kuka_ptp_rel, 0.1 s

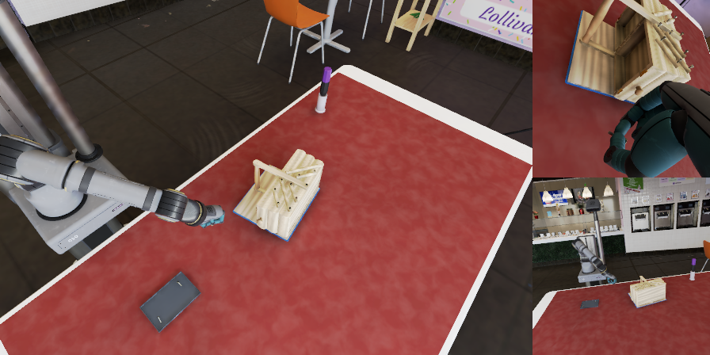R joints 9 40 42 90 0 40 -47, 481 253 145, -11 -9 -99, 33 93 -12, 0, tips 15 33 90, 16 44 91, 6 36 59. Torso joints 517. Base. Camera 892 18 946, -40 46 -79, 74 67 1

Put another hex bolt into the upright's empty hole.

PTP_REL {A1 -1.56, A2 -0.74, A3 -0.63, A4 0.33, A5 -0.61, A6 -1.04, A7 1.67}
GRIP(0.1)
